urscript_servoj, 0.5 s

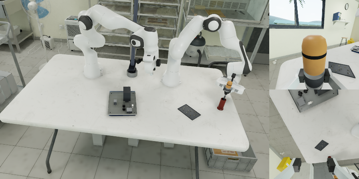R joints 11 26 50 93 -19 62 -13, 459 191 346, 3 15 -99, -98 21 0, 54. L joints -92 30 14 127 72 94 24, 353 739 181, 88 -47 5, -47 -88 0, 35. Camera 1648 196 1075, -80 -8 -60, -13 99 4
servoj([0.1960, 0.4602, 0.8810, 1.6297, -0.3327, 1.0810, -0.2252]) # right
rq_move(84) # right
servoj([-1.5982, 0.5257, 0.2360, 2.2185, 1.2622, 1.6355, 0.4252]) # left
rq_move(143) # left

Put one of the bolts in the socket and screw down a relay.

servoj([0.1954, 0.4590, 0.8812, 1.6311, -0.3327, 1.0794, -0.2249]) # right
servoj([-1.5859, 0.3376, 0.2796, 2.3321, 1.2329, 1.7073, 0.4865]) # left
rq_move(175) # left
